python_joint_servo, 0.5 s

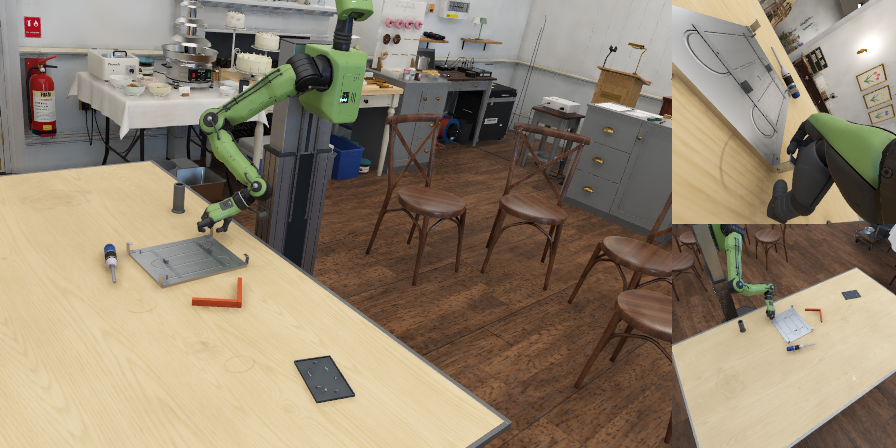R joints -39 45 107 -100 104, 111 -503 778, -43 -14 -89, -2 -99 16, 25, tips 17 19 106, 16 74 108, 6 44 74, -10 40 66. Torso joints 751. Base. Camera 1674 -1415 1657, -67 63 -40, 63 76 15
arm.servo_j([-0.684, 0.786, 1.864, -1.751, 1.810])
arm.gripper.move(0.025)
arm.move_thumb(0.017, 0.019, 0.106)
arm.move_index(0.016, 0.074, 0.108)
arm.move_middle(0.006, 0.044, 0.074)
arm.move_ring(-0.010, 0.040, 0.066)
torso.move(0.751)
base.move(0.000, 0.000, 0.000)

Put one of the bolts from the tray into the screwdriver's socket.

arm.servo_j([-0.732, 0.827, 1.939, -1.803, 1.845])
arm.move_thumb(0.016, 0.020, 0.107)
